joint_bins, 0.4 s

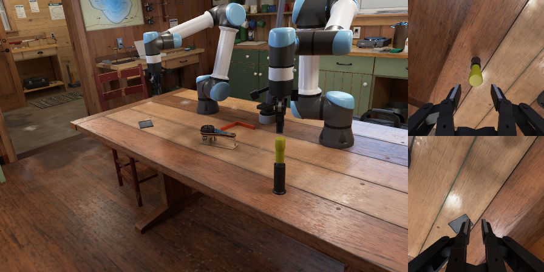R joints -17 -17 122 105 90 -139, 440 -399 231, 0 0 -100, 85 52 0, 21. L joints -18 1 102 103 90 -78, 569 448 258, 0 0 -100, -86 -50 0, 55. Camera 1416 995 641, -63 -68 -38, -71 70 -8

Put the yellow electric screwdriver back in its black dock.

128 128 128 128 128 128 62 128 126 118 116 128 128 164
